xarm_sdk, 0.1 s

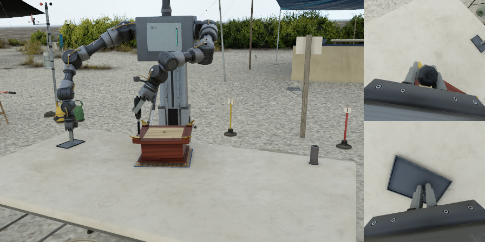R 368 -548 26, 0 0 -100, -95 -31 0, 9. L 672 -34 294, 25 -53 -81, -91 -42 0, 31. Base. Camera 2355 507 698, -95 -18 -26, -18 98 -2
right.set_servo_cartesian([367.8, -547.9, 26.3, -179.9, 0.0, -71.6])
right.set_gripper_position(73)
left.set_servo_cartesian([672.1, -33.8, 293.9, -180.0, -35.7, -65.2])
left.set_gripper_position(243)
base.move(0.0, 0.0, 0.0)

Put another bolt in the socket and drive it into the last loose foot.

right.set_servo_cartesian([366.8, -547.2, 27.0, -179.9, 0.0, -71.6])
right.set_gripper_position(75)
left.set_servo_cartesian([671.7, -36.2, 290.7, -180.0, -35.7, -65.2])
left.set_gripper_position(3)
